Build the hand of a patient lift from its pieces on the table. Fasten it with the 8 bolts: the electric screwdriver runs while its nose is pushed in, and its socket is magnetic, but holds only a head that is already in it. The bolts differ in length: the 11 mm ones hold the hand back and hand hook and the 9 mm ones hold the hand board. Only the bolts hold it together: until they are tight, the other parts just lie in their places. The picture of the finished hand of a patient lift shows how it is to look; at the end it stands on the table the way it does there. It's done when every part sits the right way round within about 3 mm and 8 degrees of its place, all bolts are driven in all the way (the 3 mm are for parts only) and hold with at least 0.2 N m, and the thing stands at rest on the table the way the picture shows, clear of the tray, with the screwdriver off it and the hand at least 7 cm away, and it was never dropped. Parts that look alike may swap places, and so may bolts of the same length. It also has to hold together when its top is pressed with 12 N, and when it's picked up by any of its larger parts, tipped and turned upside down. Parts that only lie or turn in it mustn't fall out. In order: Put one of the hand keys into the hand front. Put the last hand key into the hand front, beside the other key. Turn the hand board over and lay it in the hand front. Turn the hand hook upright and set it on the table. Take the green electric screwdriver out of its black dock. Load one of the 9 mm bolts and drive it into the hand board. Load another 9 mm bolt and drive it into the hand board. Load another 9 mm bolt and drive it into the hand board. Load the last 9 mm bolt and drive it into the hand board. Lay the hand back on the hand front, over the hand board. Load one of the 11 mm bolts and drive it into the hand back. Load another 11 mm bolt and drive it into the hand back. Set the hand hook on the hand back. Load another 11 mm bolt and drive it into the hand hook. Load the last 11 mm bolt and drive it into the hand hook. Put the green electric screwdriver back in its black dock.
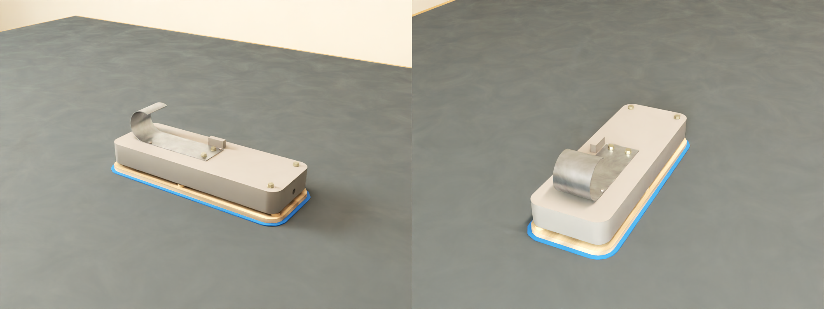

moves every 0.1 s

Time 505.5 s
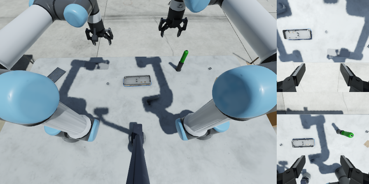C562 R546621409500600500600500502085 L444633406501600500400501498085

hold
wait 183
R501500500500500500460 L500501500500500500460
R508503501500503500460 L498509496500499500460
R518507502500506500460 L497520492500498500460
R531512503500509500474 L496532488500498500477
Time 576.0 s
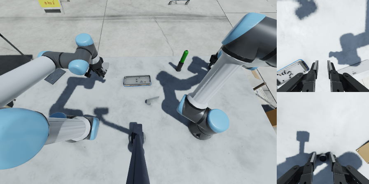C562 R654705419500600500519500402035 L435672375500600500410500544024

R501497500
hold
hold
R500500500500500500485
hold
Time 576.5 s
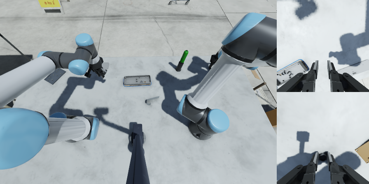C562 R654704419500600500519500402020 L435672375500600500410500544024

hold
hold
R500500500500500500493
hold
hold
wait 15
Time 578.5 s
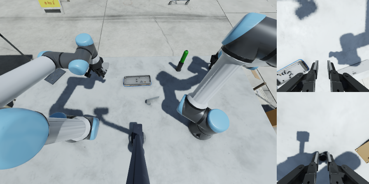C562 R654705419500600500519500402020 L435672375500600500410500544024

R499495500
R499486500
R498475500500499500500
R494466498500498500500
R486459497500494501500
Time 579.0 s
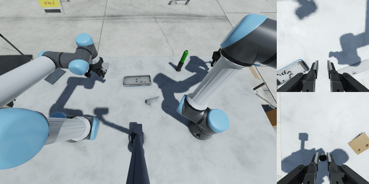C562 R652692418500600501521501402020 L435672375500600500410500544024

R476457495500490501500
R468458492500488501500
R464458491500487501500
R464458491500486502500
R466457492500486502500
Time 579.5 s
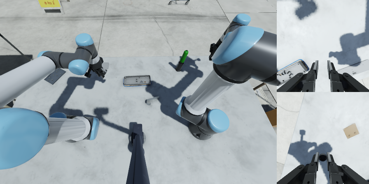C562 R634669414498600502544502410020 L435672375500600500410500544024

R468458493500486502500
R469459494500486501500
R468458494500486501500
R466457494500486502500
R462460493500486502500
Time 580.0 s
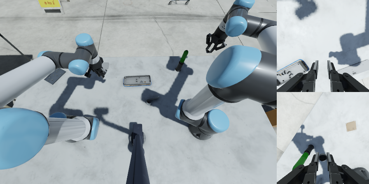C562 R616646410496600503566504425020 L435672375500600500410500544024

R457467492500486502500
R453478490500486502500
R450490487500486502500
R448497487500485502500
R446499487500485502500
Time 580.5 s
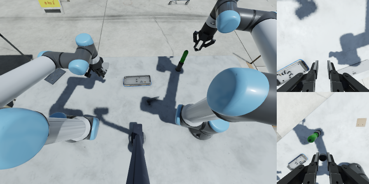C562 R590638404494600502583506445020 L435672375500600500410500544024

R446501486500486502500
R446503485501487502500
R447507485501486502500
R449514486501486502500
R453524488500486502500
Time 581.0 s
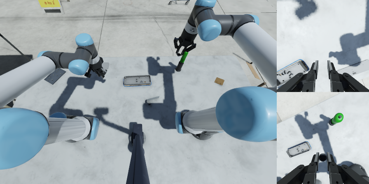C562 R562642396492600501594508468020 L435672375500600500410500544024

R457534491500486502500
R460540492501486502500
R462540491501486502500
R461539490501486502500
R460539490501486502500
